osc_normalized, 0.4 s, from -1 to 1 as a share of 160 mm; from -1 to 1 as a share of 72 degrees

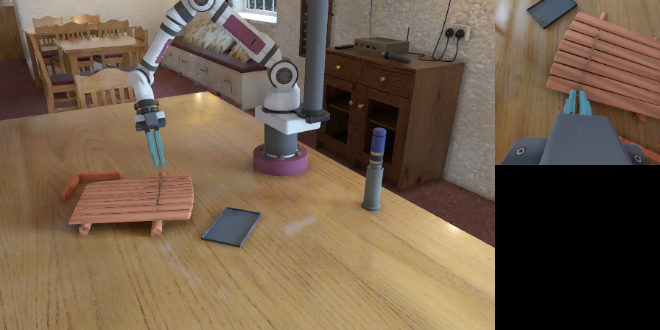R 371 -52 71, 2 49 -87, 99 -10 -3, 6. Camera 664 1038 550, -43 -81 -41, -88 47 -1

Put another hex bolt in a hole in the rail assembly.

[0.003, -0.003, -0.080, 0.000, 0.000, 0.000, 1.00]
